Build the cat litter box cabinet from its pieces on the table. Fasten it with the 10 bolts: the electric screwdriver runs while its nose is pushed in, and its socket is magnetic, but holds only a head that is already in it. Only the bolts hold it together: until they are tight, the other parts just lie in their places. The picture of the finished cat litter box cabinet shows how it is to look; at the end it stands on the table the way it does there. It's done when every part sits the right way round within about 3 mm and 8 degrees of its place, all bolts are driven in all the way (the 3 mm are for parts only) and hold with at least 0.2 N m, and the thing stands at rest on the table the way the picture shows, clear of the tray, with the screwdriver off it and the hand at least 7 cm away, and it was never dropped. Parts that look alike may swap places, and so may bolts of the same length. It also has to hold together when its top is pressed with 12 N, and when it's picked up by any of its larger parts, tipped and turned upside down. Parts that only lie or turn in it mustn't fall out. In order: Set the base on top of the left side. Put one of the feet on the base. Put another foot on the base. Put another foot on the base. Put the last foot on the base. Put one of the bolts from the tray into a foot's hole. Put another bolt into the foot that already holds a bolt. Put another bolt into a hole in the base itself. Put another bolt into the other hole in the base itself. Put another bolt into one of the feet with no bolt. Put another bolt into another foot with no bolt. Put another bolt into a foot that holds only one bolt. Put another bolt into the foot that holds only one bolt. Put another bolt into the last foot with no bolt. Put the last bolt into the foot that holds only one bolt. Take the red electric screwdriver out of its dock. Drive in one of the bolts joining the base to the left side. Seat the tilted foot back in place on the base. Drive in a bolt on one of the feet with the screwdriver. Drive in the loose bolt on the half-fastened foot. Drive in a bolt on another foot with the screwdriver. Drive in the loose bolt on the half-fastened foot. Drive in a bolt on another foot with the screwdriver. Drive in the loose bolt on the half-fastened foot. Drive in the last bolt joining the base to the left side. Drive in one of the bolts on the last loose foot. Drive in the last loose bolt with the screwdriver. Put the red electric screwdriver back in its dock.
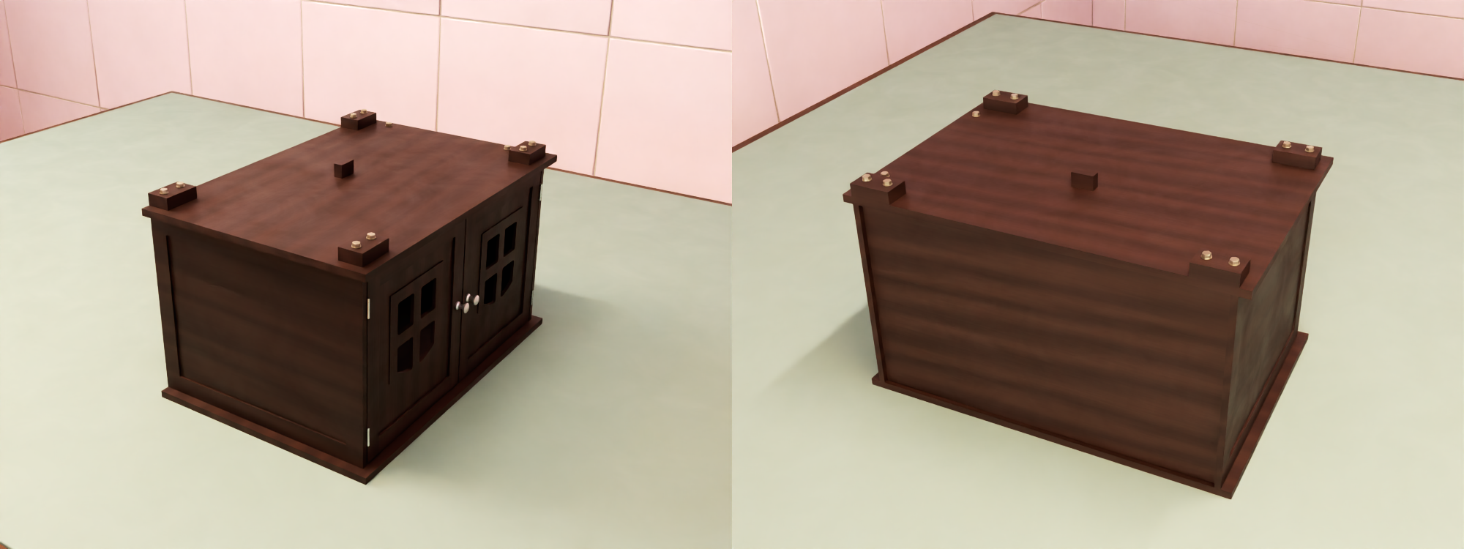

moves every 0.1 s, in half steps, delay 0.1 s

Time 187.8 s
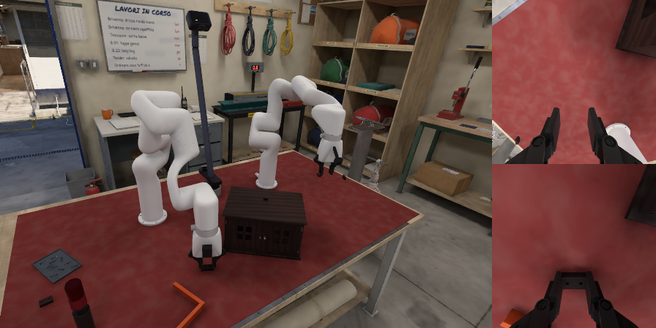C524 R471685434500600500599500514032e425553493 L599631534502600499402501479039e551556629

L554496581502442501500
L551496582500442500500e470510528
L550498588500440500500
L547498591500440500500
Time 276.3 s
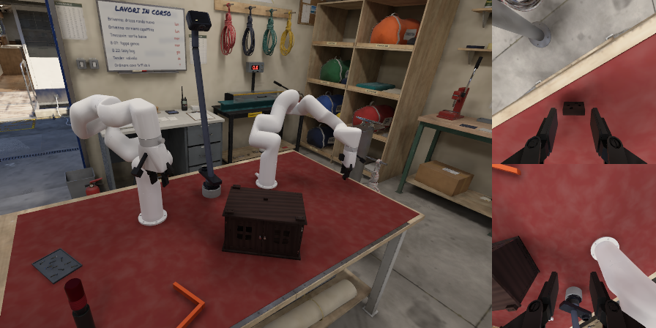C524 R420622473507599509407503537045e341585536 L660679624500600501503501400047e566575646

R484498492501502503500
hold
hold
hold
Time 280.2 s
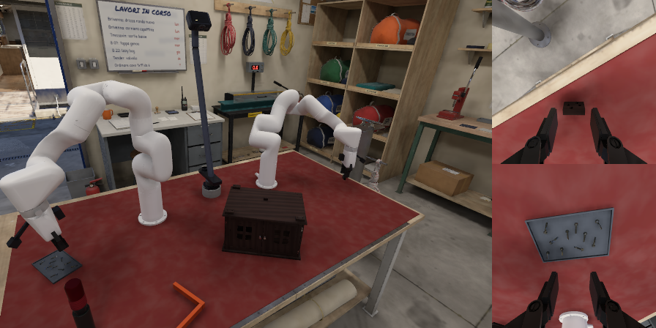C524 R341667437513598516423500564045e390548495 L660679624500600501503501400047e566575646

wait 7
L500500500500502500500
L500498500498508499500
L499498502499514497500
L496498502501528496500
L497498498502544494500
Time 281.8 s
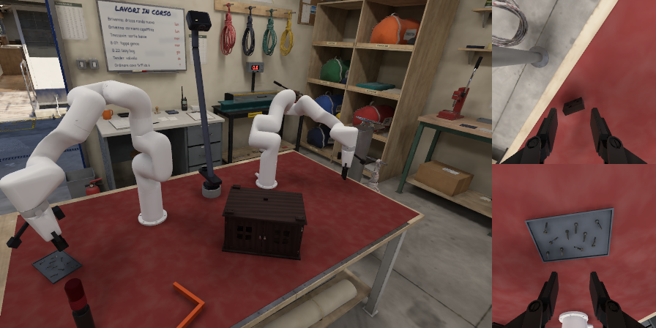C524 R341667437513598516423500564045e390548495 L660678624509600501451505413047e561576650

L496496499508572491500
L496496499509572489500
L496496502509570489500
L496498499511570491500
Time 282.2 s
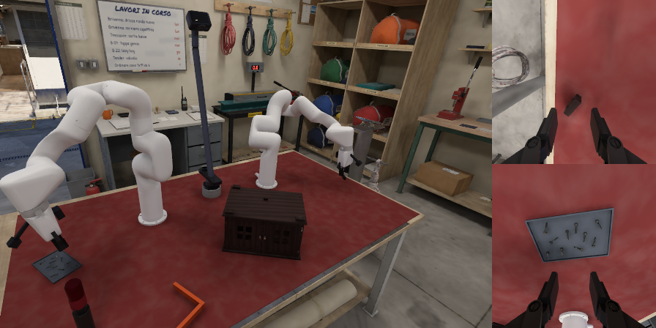C524 R341667437513598516423500564045e390548495 L659677624517599501415515449047e556577654

L496498499514570490500
L496498499517572489500
L494496501516568491500
L496496499516564491500e477514516
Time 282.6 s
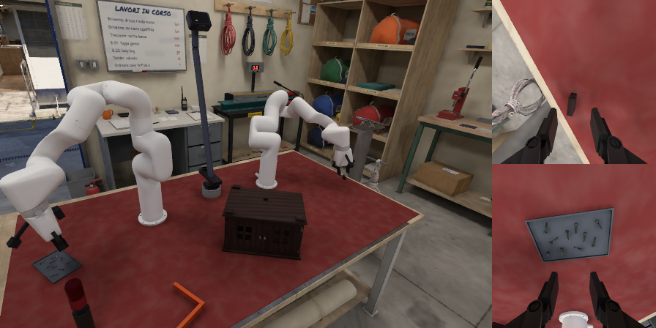C524 R341667437513598516423500564045e390548495 L658677624524597501403524499047e551579656

L494496501518564491500
L494498501518568491500
L496496499521570490500
L494498501523568491500
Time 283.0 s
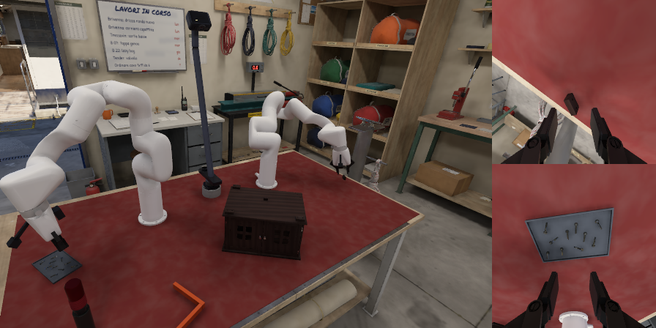C524 R341667437513598516423500564045e390548495 L657676624531595501416527547047e547581659

L496496495524568489500
L496496502525568490500
L496496499528566490500
L496496499528566490500
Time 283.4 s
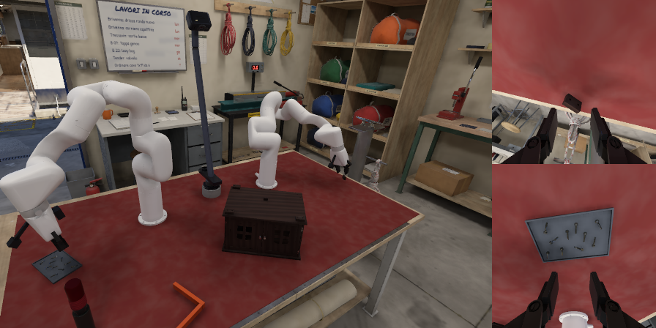C524 R341667437513598516423500564045e390548495 L656675624539592501451519585047e543581659

L494500498525560490500
L496502502524554492500
L498506499519542493500e494508506
L500510500515532496500
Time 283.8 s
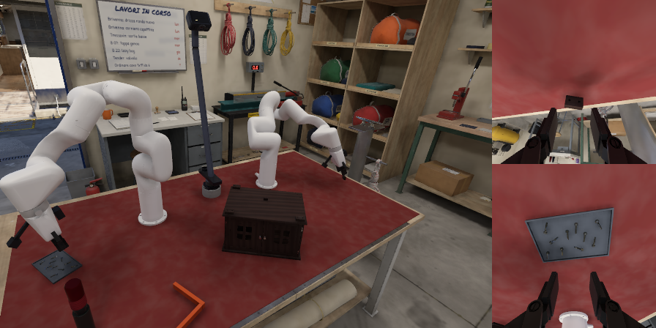C524 R341668437513598516423500564045e390548495 L655675623544590501489505599047e541582660

L501512503509518497500
L504508498504510498500
L502508501
hold
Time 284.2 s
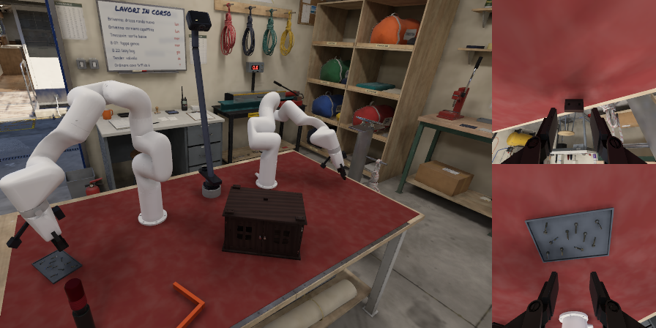C524 R341667437513598516423500564045e390548495 L655677624546589500498501600047e541583660

hold
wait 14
L500504500
L502508501
L504516501
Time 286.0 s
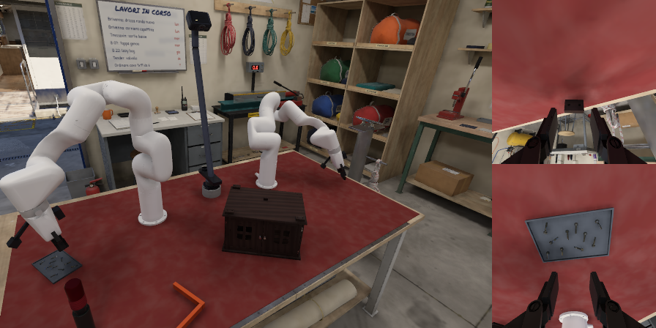C524 R341667437513598516423500564045e390548495 L655678624546589500498501600047e542583661

L507520500
L506524499
L506518502
L502514501
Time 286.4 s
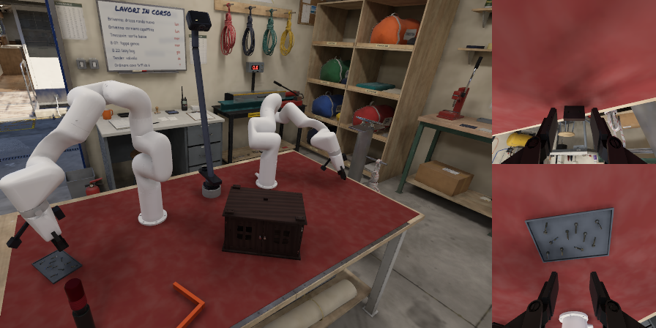C524 R341668437513598516423500564045e390548495 L657682624546589500498501600047e545586662

L502506501
hold
hold
L500500500500500500474
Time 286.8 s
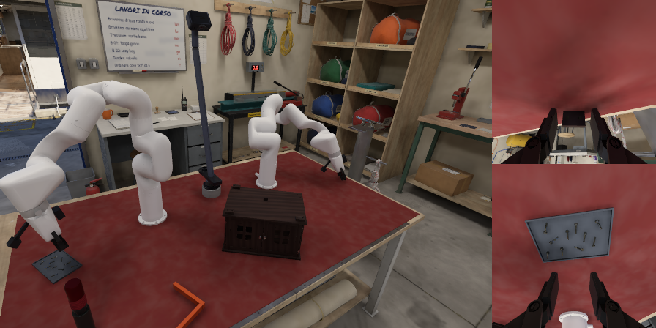C524 R341667437513598516423500564045e390548495 L657683624546589500498501600047e545586662

hold
hold
hold
hold
hold
